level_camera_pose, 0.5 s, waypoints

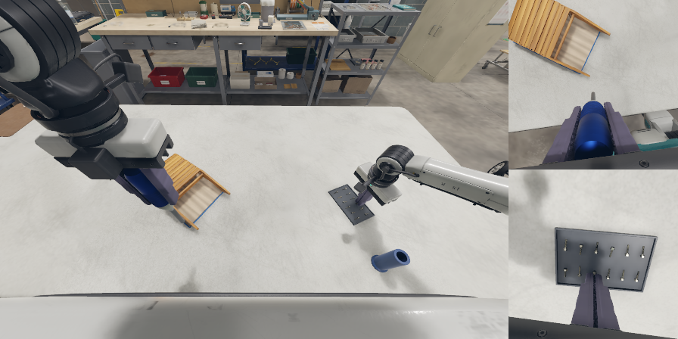R 403 579 300, 18 98 6, -32 0 95, 2. L -183 293 161, 0 100 0, 100 0 -1, 37. Base. Head 0 52. Camera 596, 0 79 62, 100 0 0
R601645325518598506468500595002 L454573290500600500600500499037 B500500500 E500500

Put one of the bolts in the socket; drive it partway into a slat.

R590637322500600505472495596000 L465574293500600500600500498000 E500501
